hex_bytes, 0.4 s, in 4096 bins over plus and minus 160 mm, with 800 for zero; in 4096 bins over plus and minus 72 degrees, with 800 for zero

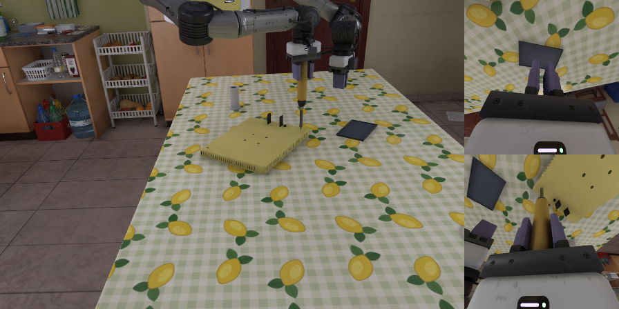R 207 348 1182, 0 100 -1, -97 0 -26, 31. L 348 408 1251, 0 100 0, 58 0 81, 11. Base. Camera 571, -3 47 88, 100 6 0

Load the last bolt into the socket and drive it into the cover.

7F181483B800800800FFF800800800800800800E34800800800
